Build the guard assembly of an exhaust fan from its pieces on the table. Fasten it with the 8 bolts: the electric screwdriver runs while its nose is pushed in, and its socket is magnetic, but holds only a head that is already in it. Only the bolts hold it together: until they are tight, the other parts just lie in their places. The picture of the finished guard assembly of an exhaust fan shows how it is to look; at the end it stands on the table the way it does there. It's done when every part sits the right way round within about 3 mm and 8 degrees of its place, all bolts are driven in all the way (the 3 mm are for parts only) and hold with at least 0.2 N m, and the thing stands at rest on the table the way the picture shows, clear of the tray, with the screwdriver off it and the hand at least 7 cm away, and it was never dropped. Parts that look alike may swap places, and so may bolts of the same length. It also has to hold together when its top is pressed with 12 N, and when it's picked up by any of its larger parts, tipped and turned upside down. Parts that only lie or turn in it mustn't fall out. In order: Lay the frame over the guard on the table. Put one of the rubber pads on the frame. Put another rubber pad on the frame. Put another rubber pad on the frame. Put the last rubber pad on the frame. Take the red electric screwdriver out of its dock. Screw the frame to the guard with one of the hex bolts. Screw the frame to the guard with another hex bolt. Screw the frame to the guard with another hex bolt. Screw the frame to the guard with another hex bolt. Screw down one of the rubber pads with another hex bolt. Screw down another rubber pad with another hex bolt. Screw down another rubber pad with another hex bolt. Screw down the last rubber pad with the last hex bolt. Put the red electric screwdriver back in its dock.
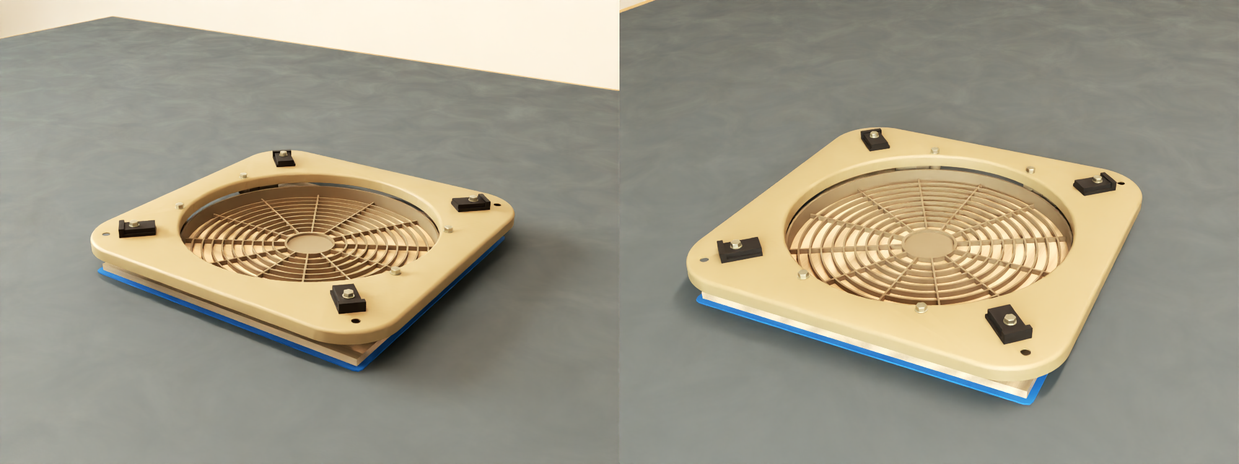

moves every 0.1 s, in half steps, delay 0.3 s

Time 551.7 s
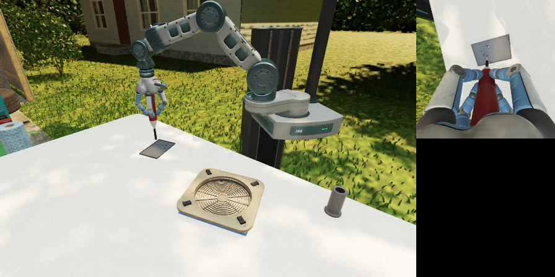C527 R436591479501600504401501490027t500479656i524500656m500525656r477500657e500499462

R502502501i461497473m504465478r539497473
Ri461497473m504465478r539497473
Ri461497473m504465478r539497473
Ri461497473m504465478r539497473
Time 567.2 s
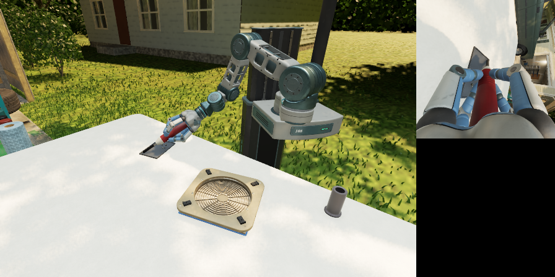C527 R454615469418551472445445562027t500479656i523500656m500525656r477500657e535523478

R499500502565464523500t501522489i463497476m504465478r540497472
R500498500498502499500t501522488i463497475m504465477r540497471
R498498499438536476500t501522488i463497475m504465477r540497471
R498496499411552466500t501522488i462497475m504465478r539497472
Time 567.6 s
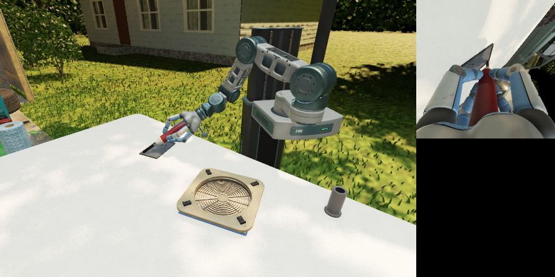C527 R454615470417548474453413490027t500479656i524500656m500525656r477500657e540527475

R498496499407554466500t501522488i463497475m504465478r540497472
R497496496407554466500t501522488i463497475m504465478r540497472
R496496498414550470500t501522488i463497476m504465478r540497472
R498496499432540475500t501522488i463497475m504465478r540497472
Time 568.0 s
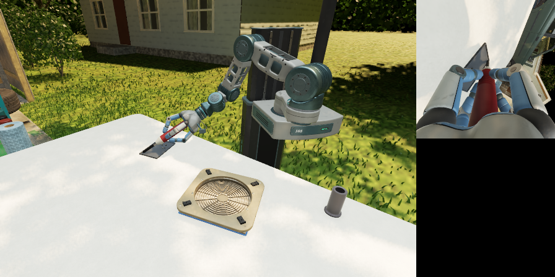C527 R454615469418551473443434548027t500479656i524500656m500525656r477500657e536523476

R498496499447532481500t501522488i463497476m504465478r540497472
R498496499453528482500t501522488i463497476m504465478r540497472
R498498499455528483500t501522488i463497476m504465478r540497472
R497498501455526483500t501522488i463497476m504465478r540497472
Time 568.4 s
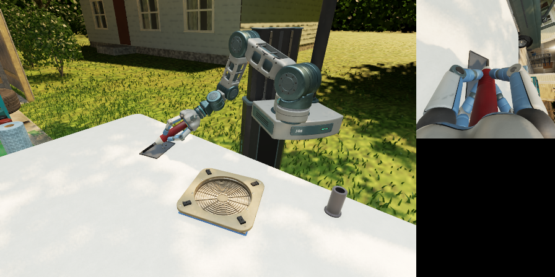C527 R453614469419552471456479587027t500479656i523500656m500525656r477500657e532520479

R497498501454526485500t501522488i462497474m504465477r540497471
R498496499454526485500t501522488i462497474m504465477r540497471
R498496499454526485500i462497475m504465478r540497472
R498496499455526483500i462497475m504465478r540497472
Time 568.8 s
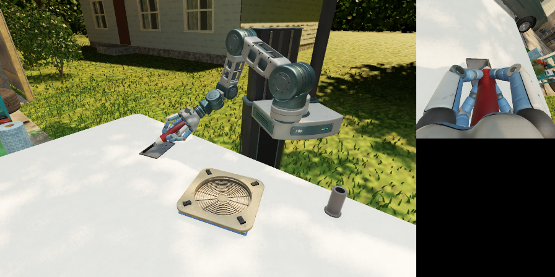C527 R453614469420552470471510595027t500479656i524500656m500525656r477500657e530519481

R498498499455526483500i462497475m504465478r540497472
R498498499457526484500t501522488i462497474m504465477r540497471
R498498499462524487500t501522488i462497475m504465478r540497471
R500498500479514493500t501522488i463497475m504465477r540497471
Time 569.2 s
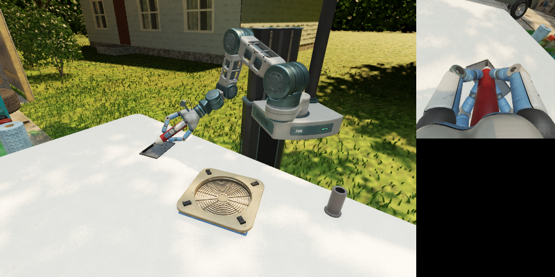C527 R453613469420551468495548588027t500479656i524500656m500525656r477500657e527519485

Rt501522488i463497475m504465477r540497471
R500498500500500500500t501522488i462497474m504465477r540497471
Rt501522488i462497474m504465477r540497471
Rt501522488i462497474m504465477r540497471
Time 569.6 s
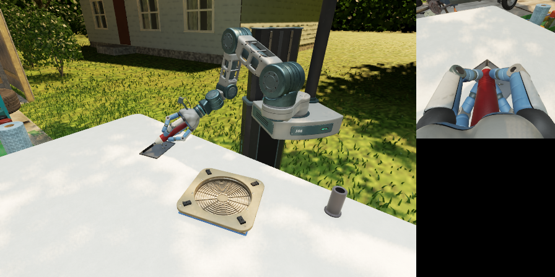C527 R453613469420550468508562578027t500480656i524500656m500525656r477500657e526519487

Rt501522488i462497475m504465478r540497471e481496528
Rt501522488i462497475m504465478r540497471e481496528
Rt501522488i462497475m504465478r540497471e482496525
Rt501522488i462497475m504465478r540497471
R499500502t501522488i462497475m504465478r540497471
Rt501522488i462497474m504465477r540497471
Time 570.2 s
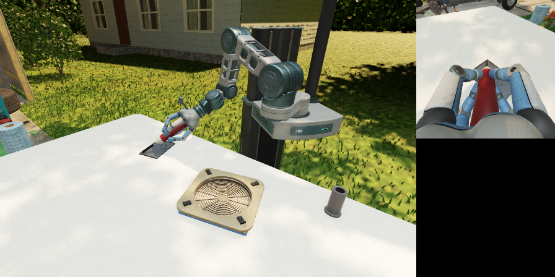C527 R453613469420550467507562578027t500480656i524500656m500525656r477500657e526518488

Rt501522488i462497474m504465477r540497471
Rt501522488i462497475m504465478r540497471
Rt501522488i462497475m504465478r540497471
Rt501522488i462497474m504465477r540497471
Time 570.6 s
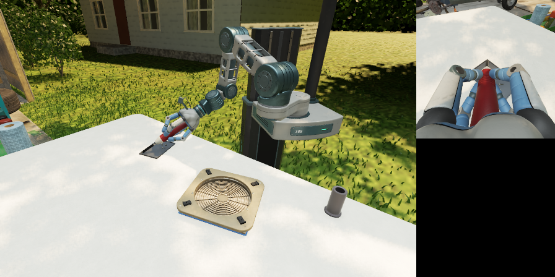C527 R453613469420550468507562578027t500480656i524500656m500525656r477500657e524518491

Rt501522488i462497474m504465477r540497471
R504494502501500498500t501522488i462497474m504465477r540497471
R510484503503500495500t501522488i462497475m504465478r540497471
R504468500508500481500t501522488i462497474m504465478r540497471
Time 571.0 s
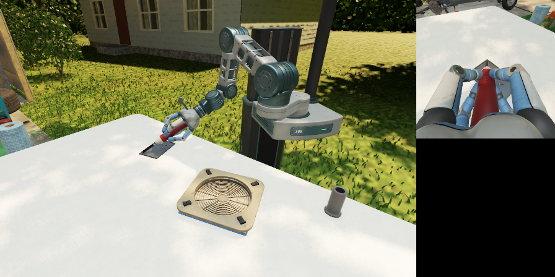C527 R453613469420550468507562578027t500480656i524500656m500525656r477500657e524518491

R487446491517500464500t501522488i462497474m504465478r540497471
R466434479525500448500t501522488i461497474m504465478r540497471
R451430474532500440500t501522488i461497474m504465478r540497471
R440432473531502437500t501522488i461497474m504465478r540497471
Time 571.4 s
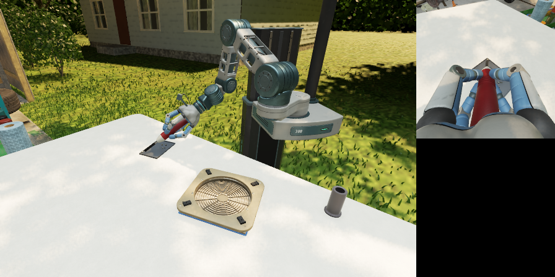C527 R453608469428562470515556581027t500480656i524500656m500525656r477500657e524505481

R430436474528504434500t501522488i462497474m504465478r540497471
R426448477525504436500t501522488i461497474m504465478r540497471
R428460482519502442500t501522488i461497474m504465478r540497471
R437474487513502450500t501522488i461497474m504465478r540497471
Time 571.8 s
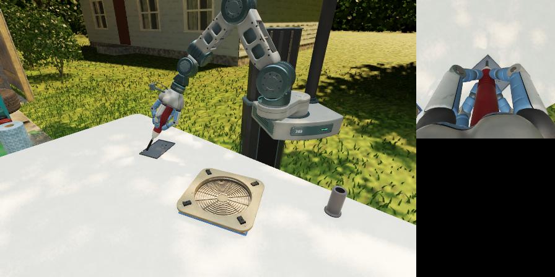C527 R443596464463592487534527590027t500480656i524500656m500525656r477500657e520492456

R447482490507502461500t501522488i461497474m504465478r540497471
R465490493504502475500t501522488i462497474m504465478r540497471
R486496497503500490500t501522488i462497474m504465478r540497471
R498498499501500498500t501522488i461497474m504465478r540497471
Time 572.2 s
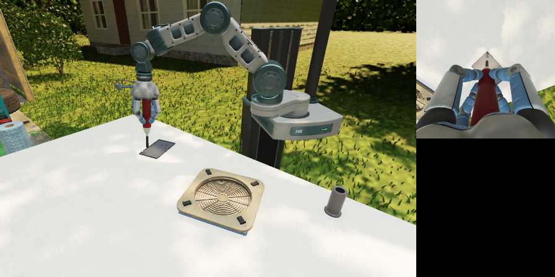C527 R431590461499600497541503591027t500480656i524500656m500525656r477500657e500503455

Rt501522488i461497474m504465478r540497471
R499496502t501522488i461497474m504465478r540497471
Rt501522488i462497474m504465478r540497471
Rt501522488i462497474m504465478r540497471
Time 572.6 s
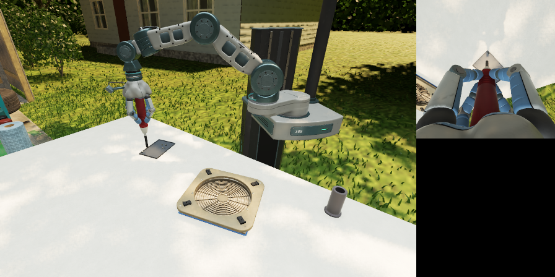C527 R429590460504600498541500591027t500480656i524500656m500525656r477500657e496507455

Rt501522488i461497474m504465478r540497471
Rt501522488i461497474m504465478r540497471
Rt501522488i461497474m504465478r540497471
Rt501522488i462497474m504465478r540497471
Rt501522488i462497474m504465478r540497471
